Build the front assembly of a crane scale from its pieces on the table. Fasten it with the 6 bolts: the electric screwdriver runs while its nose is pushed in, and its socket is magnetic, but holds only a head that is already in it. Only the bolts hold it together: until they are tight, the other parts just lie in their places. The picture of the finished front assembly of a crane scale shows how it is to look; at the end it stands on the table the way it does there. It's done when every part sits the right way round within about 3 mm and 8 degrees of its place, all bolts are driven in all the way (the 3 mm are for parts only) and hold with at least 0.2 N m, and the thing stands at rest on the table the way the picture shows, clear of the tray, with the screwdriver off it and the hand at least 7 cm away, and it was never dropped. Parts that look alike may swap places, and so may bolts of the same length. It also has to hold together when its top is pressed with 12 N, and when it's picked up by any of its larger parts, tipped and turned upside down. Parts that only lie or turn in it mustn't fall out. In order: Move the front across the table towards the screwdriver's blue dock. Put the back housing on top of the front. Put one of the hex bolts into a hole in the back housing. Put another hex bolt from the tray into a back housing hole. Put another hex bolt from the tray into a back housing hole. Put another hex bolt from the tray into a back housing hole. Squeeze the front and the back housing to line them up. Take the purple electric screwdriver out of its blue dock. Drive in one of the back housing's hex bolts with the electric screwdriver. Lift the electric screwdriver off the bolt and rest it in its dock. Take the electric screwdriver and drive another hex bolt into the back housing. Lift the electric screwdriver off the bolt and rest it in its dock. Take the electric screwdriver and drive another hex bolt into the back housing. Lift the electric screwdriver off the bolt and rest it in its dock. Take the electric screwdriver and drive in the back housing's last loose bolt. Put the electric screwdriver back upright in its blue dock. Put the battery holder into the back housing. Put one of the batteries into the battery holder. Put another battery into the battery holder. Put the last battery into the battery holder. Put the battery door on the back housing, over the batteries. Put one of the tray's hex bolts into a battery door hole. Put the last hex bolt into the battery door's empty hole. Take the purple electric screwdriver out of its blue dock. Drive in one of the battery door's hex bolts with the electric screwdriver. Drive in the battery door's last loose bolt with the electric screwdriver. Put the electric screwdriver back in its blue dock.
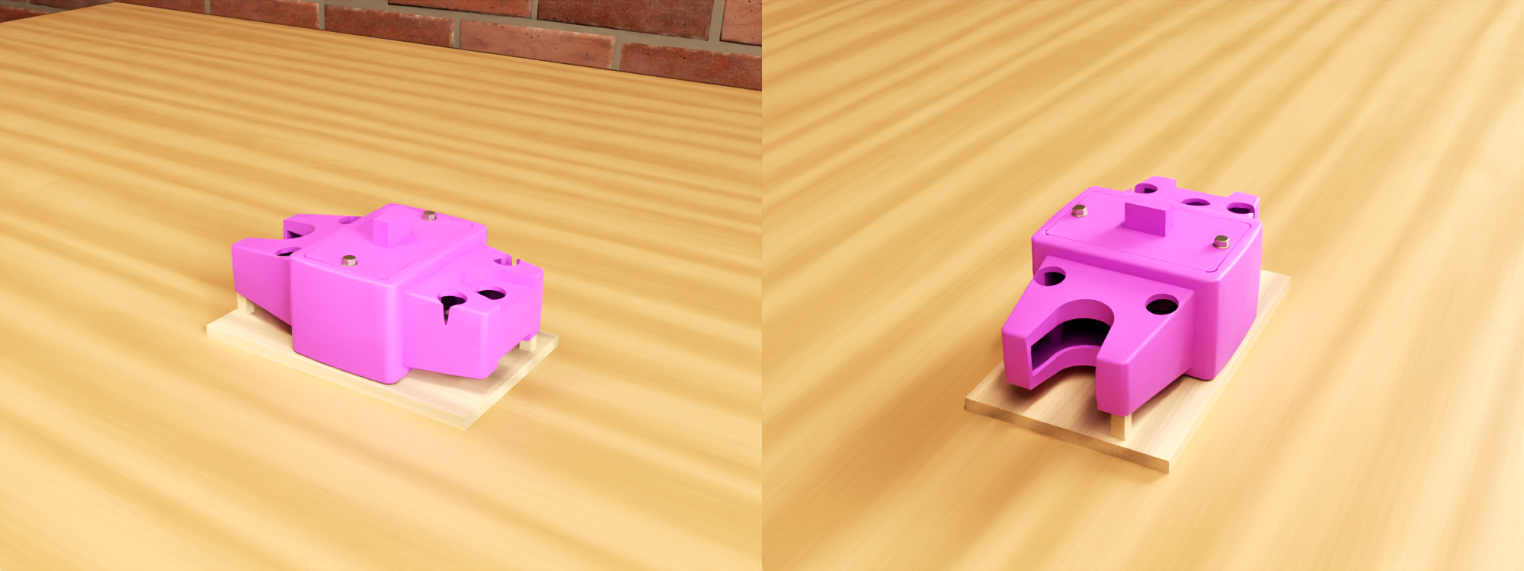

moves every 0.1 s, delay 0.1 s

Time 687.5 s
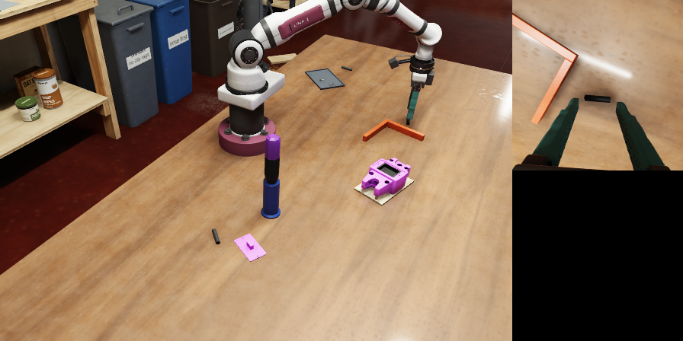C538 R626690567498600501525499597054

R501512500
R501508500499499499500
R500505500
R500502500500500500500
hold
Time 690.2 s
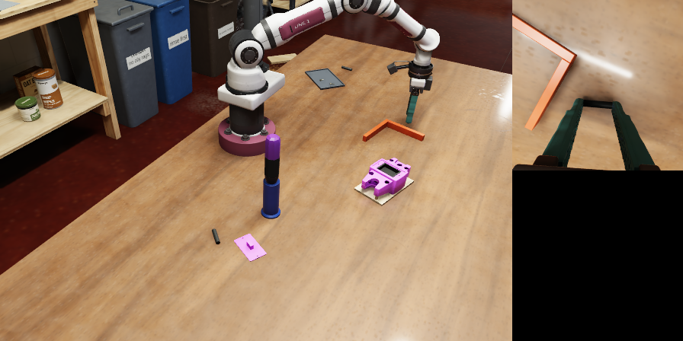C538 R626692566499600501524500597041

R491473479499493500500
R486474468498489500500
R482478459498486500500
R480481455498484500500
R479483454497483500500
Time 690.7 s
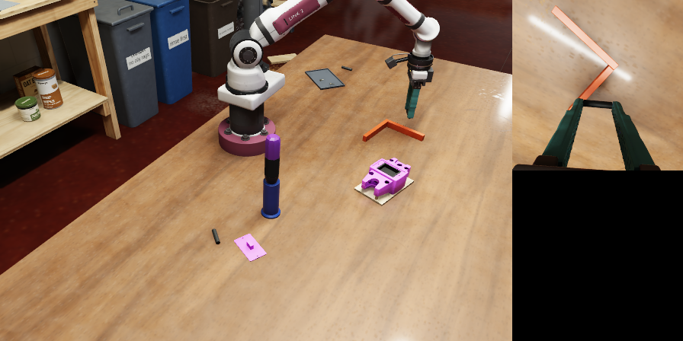C538 R619680552501600500506500600042

R479485453497483500500
R479486453497484500500
R478488453497484501500
R478489453497483501500
R479492452496483500500
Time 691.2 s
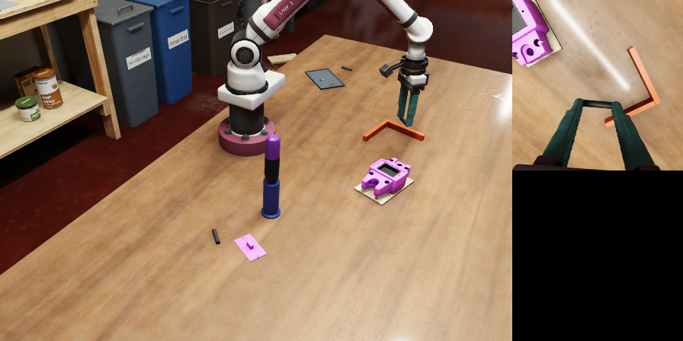C538 R607672527503600497476504597041

R479494452496483500500
R478495451496483501500
R478497451496483501500
R479499451496482500500
R479502453497483500500
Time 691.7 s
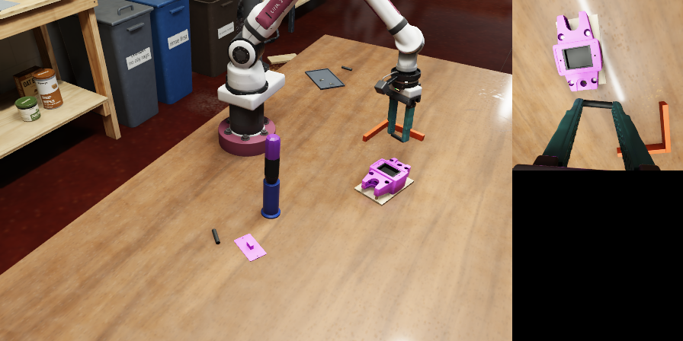C538 R594670502505600493447509584041

R483512461497487501500
R488521472497491501500
R493521484498495500500
R497517494499498500500
R499510499499499500500
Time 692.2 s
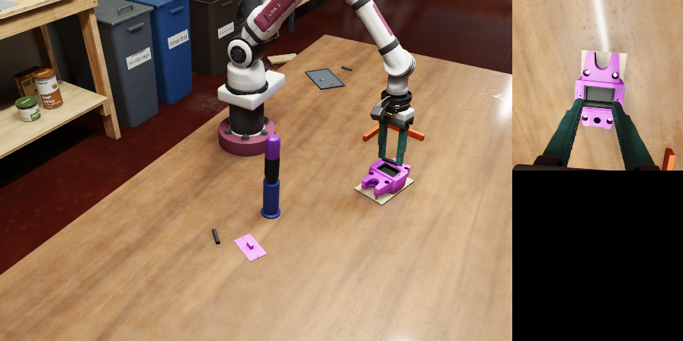C538 R587677487506599491432511573041

hold
hold
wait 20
R500501500
R501504500
R502506500499499499500
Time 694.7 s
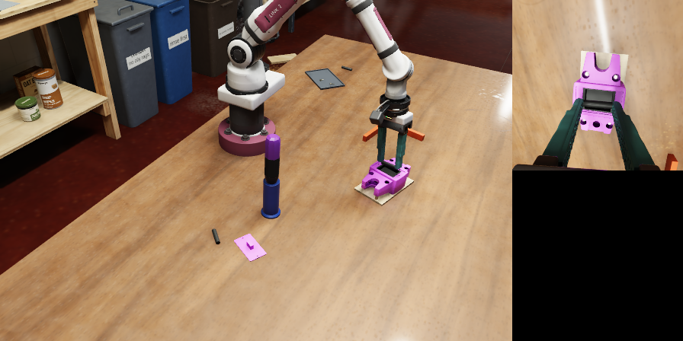C538 R587679487506599490432511572041

R502506500
R501504500
R500503500
R500502500
R499501501
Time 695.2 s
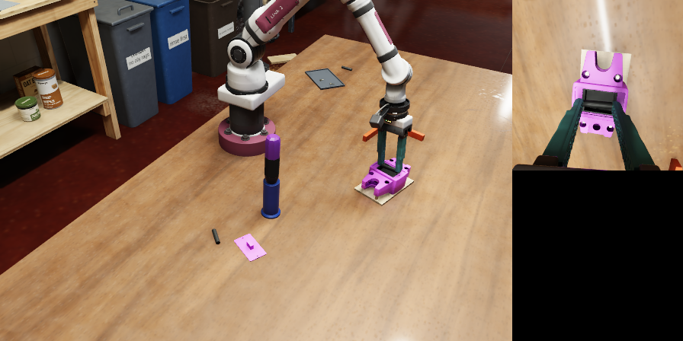C538 R588682487507599490431512572041

hold
R499501501501500501500
R499501501502500502500
R499501500503500503500
R500502500505500504500
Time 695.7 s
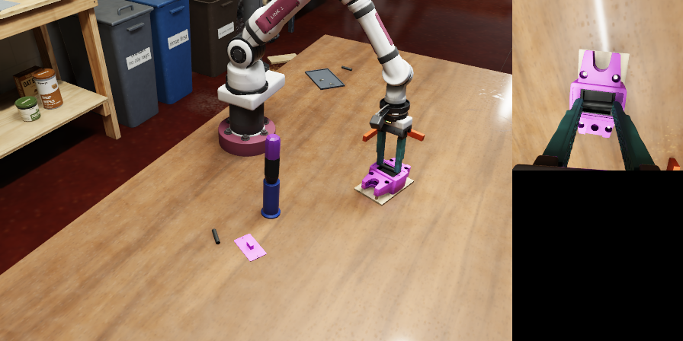C538 R587682488505599492431510572041

R501503500505500505500
R501503500505500504500
hold
hold
hold
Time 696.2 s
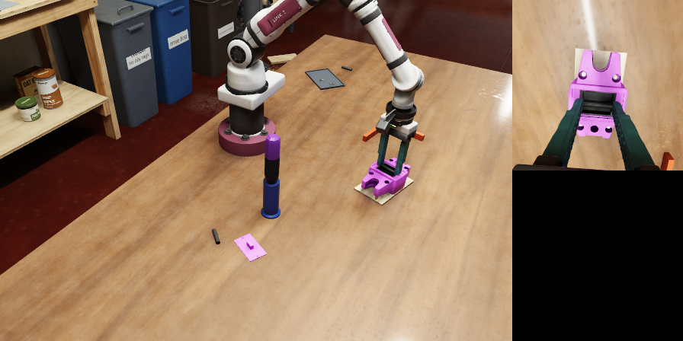C538 R587683488499600499431500572041

hold
hold
hold
R500500500500500501514
R500500500500500501508
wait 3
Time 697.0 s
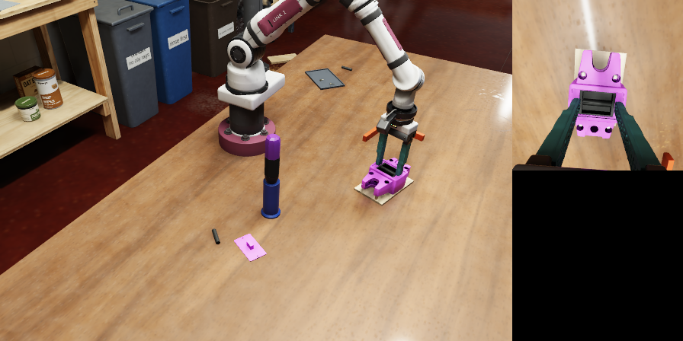C538 R587683488498600499431500572049

R500495500
R500489500
R500482500
R500477500
R500480500
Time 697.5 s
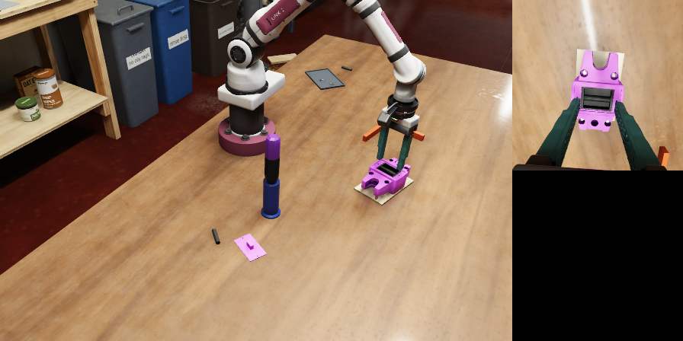C538 R587678488499600499431500572049

R500485500
R500492500
hold
hold
hold
R500500500
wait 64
R504499504
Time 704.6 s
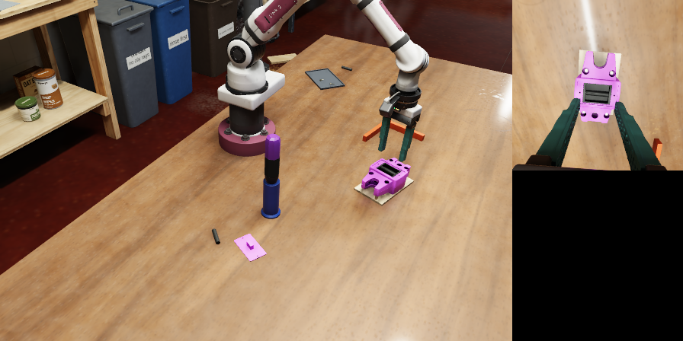C538 R587672488498600499431500572049

R509498509500500499500
R517498517
R525497526500499499500
R530496535500498498500
R532496540500498497504
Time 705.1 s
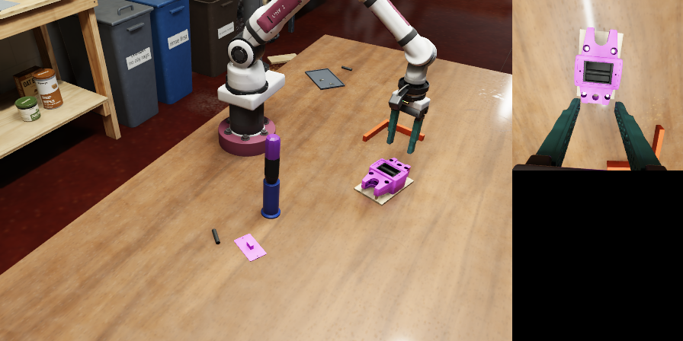C538 R596671496500600498430501571049

R531496544
R530496546500499498500
R528497548501498497500
R525498549501498497500
R522498550501498497500
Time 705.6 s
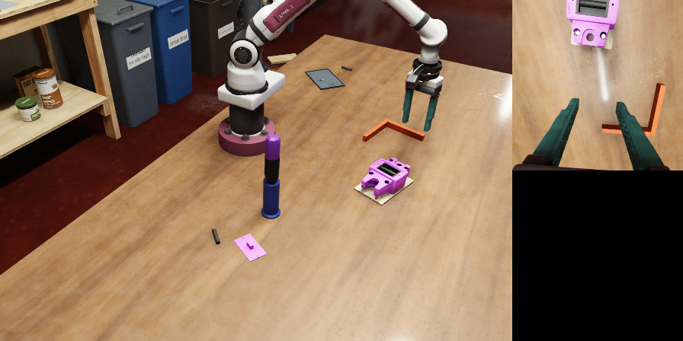C538 R611669520503600498428504569053

R520498552502498497503
R517499553
R514500554502498498500
R512500554502498497496
R510500554
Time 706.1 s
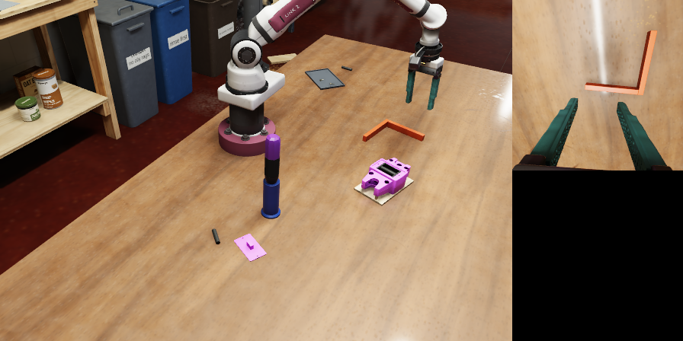C538 R621669548506600499426506567056

R507501554502499498500
R504501555503498498500
R501502556503498498500
R499502556503498498500
R497502556
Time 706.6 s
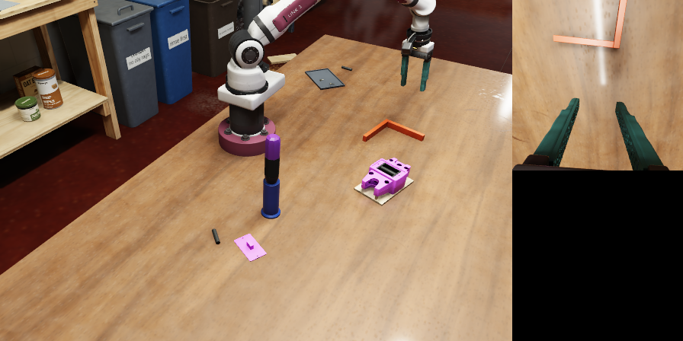C538 R623669576510600501425506565052

R494502556503499499504
R491503555503498499500
R489504554503498498500
R487505554503498499500
R485505554503498499500
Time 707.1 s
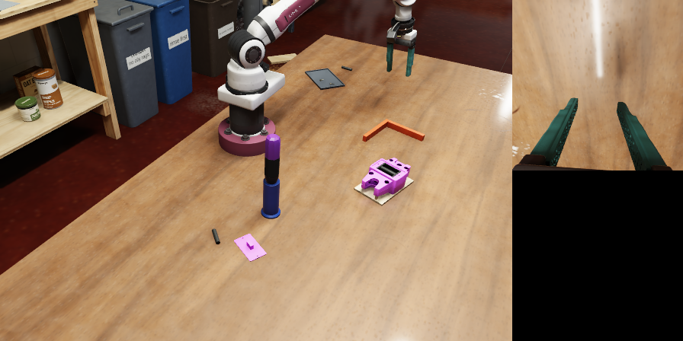C538 R619671605512599505423506563056

R483505553503499499500
R481505552503499499500
R478505551504498500503
R476506550504498500500
R475506549503498500495
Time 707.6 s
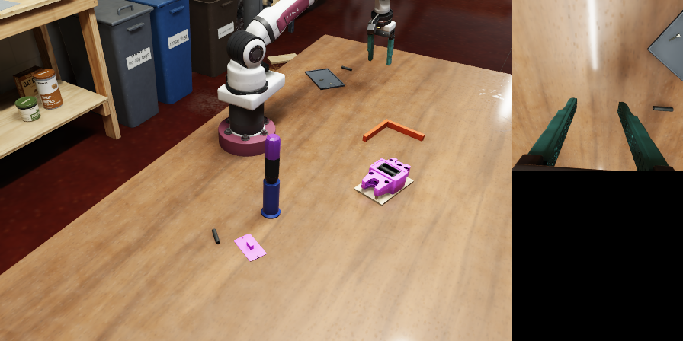C538 R609674633512599509421504562059

R473506548503498500500
R471506547503498500500
R469506545503499500500
R473512538503499500500
R478521529503499501500
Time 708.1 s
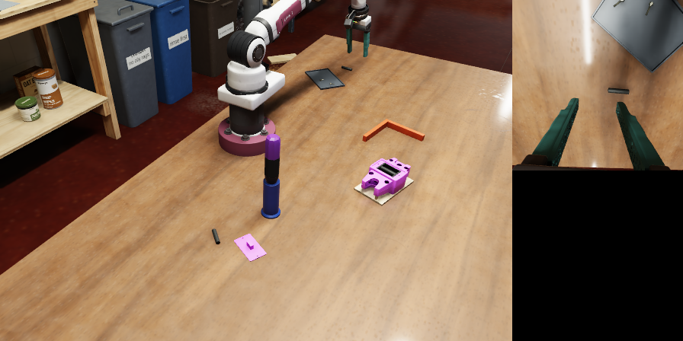C538 R594678659512598513420502560054

R486523518
R495520508
R499512503
hold
hold
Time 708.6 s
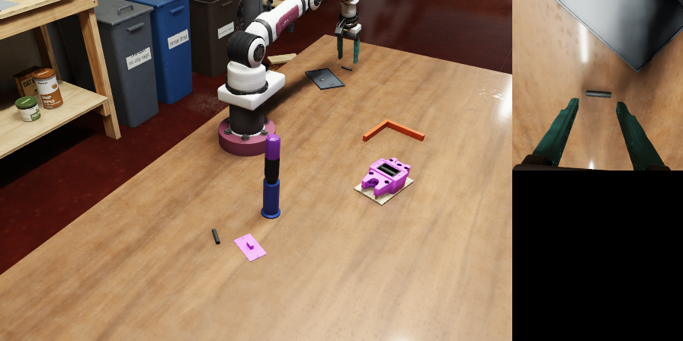C538 R590686663511598515419500559054

hold
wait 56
R500502500
R500507500
R500511501500499500500
R500514501
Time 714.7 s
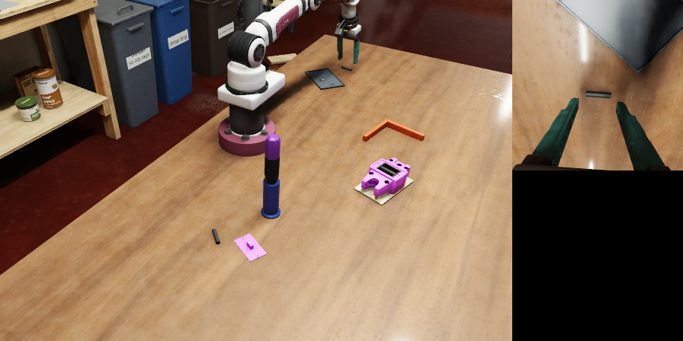C538 R590688664511598515419500559054

R501515501
R501512501
R500509501
hold
hold
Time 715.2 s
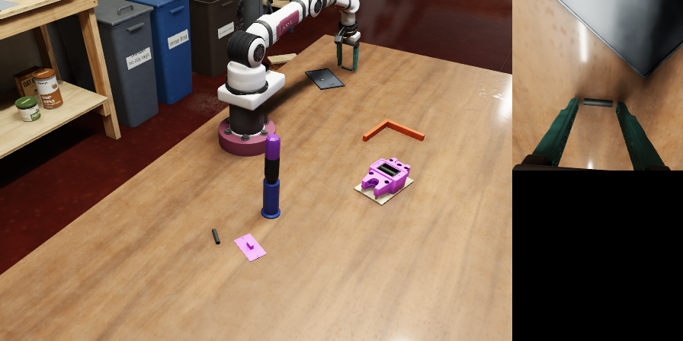C538 R590694664511598515419500558054

hold
R500500499500500500480
hold
R500500500
hold
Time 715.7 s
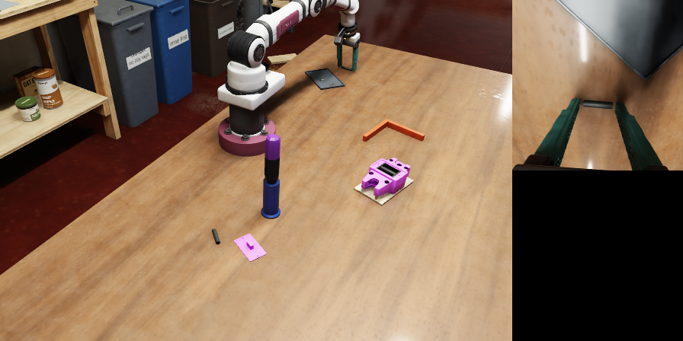C538 R590694664511598515419500558044

hold
hold
hold
R500500500500500500490
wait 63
R500499500
R501493499
R502485497500501500500
R508480490500506501500
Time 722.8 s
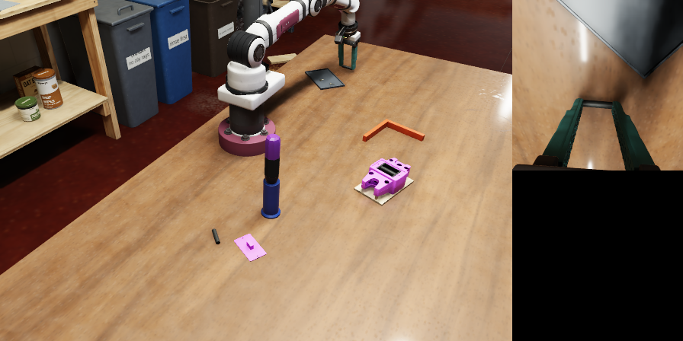C538 R590692664511598515419500559041

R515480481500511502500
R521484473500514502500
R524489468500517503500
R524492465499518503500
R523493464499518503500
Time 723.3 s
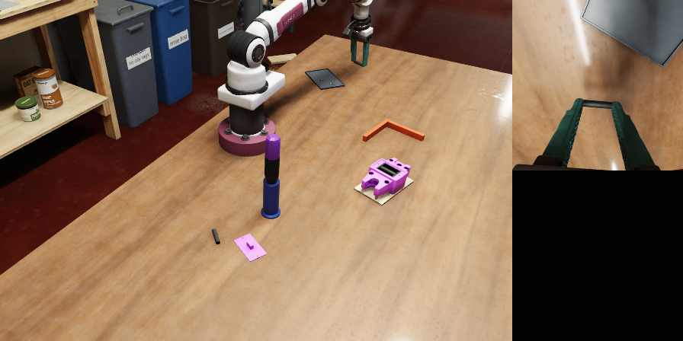C538 R600684651511598514435497576041

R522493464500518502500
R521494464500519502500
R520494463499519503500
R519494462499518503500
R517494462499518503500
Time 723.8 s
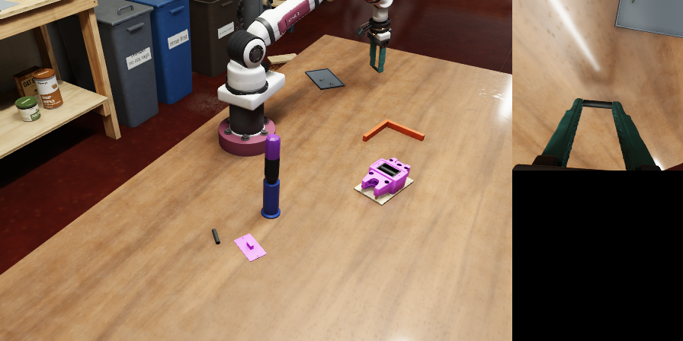C538 R612680632510599510465494593042

R516494463500518502500
R514494462500518502500
R513494462500518503500
R512494462499518503500
R510495462499518502500
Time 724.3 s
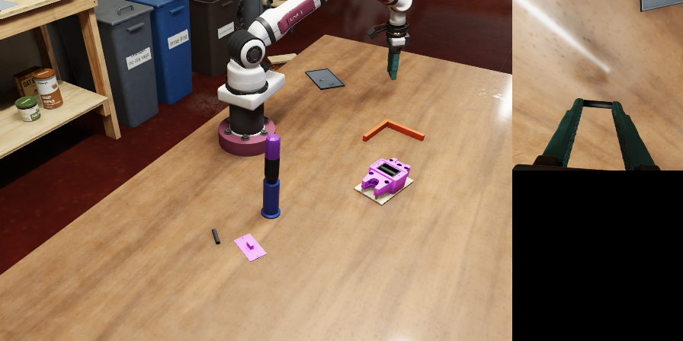C538 R621677611508599508498492600041

R509495461500518502500
R508495462500518503500
R507496462499518503500
R506495462499518502500
R505495462500518502500
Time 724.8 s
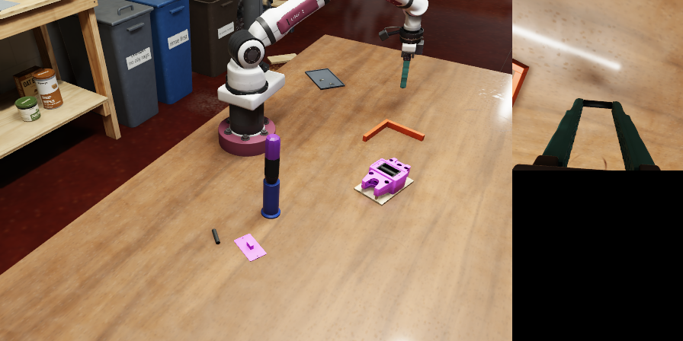C538 R626675590506600505531493595041

R503496463500519502500
R502497462500519503500
R501497462500518503500
R500496462499518502500
R499496463499518502500
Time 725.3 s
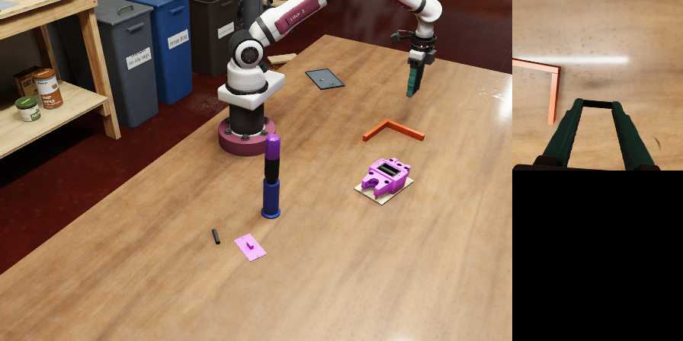C538 R627673569504600505561494579041

R498497464500518502500
R497497464500518502500
R495498464499518503500
R494498464499518503500
R493498465500518502500
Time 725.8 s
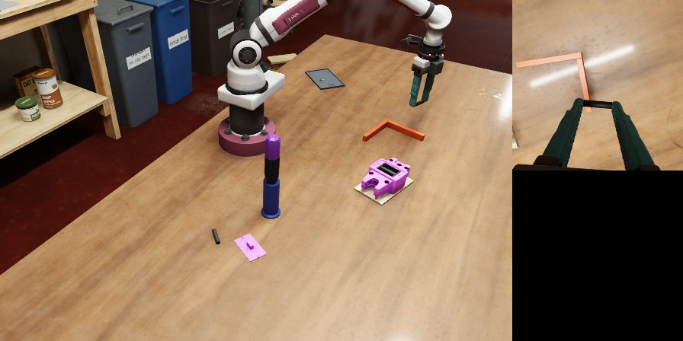C538 R625671549502600504584497554041

R492498466500518502500
R491498466500518503500
R491498466499518503500
R490498467499518502500
R489498468500518502500
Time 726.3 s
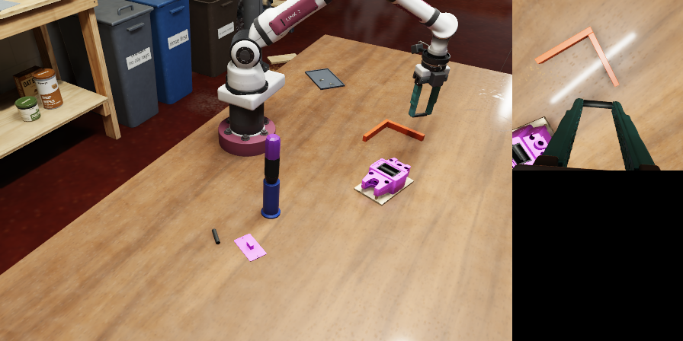C538 R621670529499600504597500523041

R487499469500518503500
R486499469499518503500
R485499470499518502500
R485500471500518502500
R485501472500518503500
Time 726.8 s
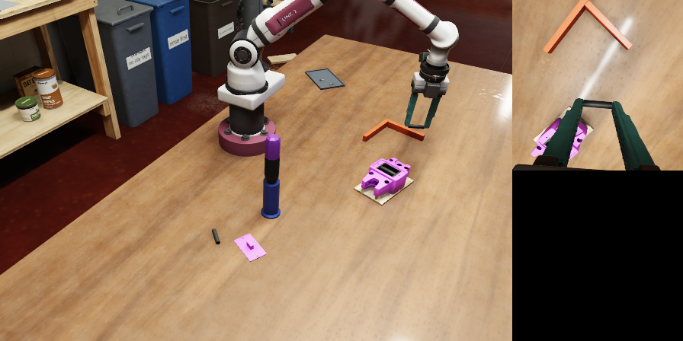C538 R612670511497600506599504486041

R484500472500518503500
R483500472499518503500
R483500473499518503500
R482500474500518503500
R480501475500518502500
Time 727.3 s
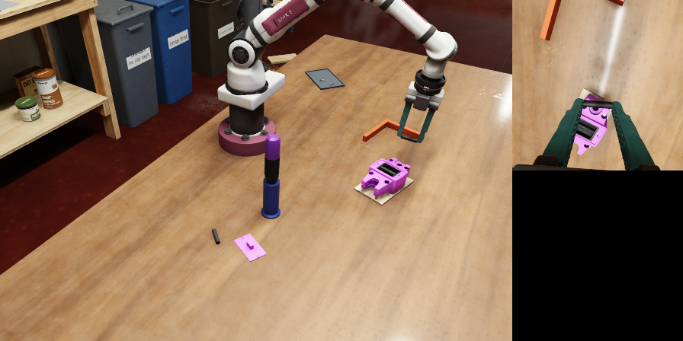C538 R603670497495600507590508457041

R479501476500518502500
R480503478499518503500
R483511482499515503500
R487520486500511502500
R492521492500507501500
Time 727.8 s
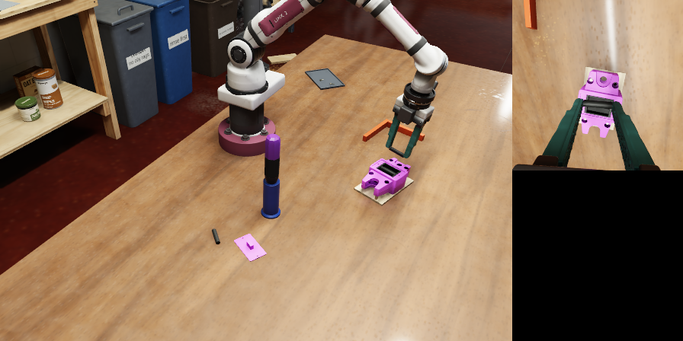C538 R592673486493599509572511431041

R496517497
R499509499
hold
hold
hold
hold
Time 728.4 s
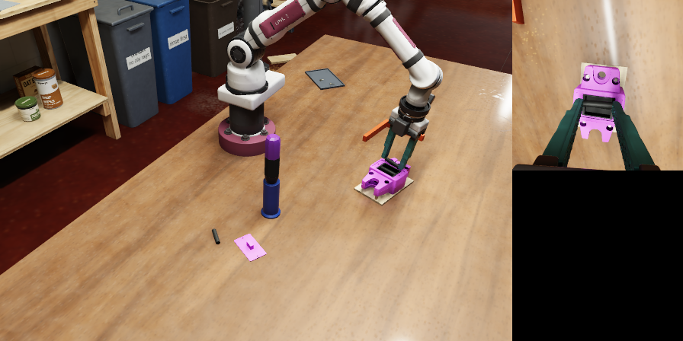C538 R591679484493599509569511429041

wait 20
R500501500
R499504500
R499507500
R499506500
R500504500
hold
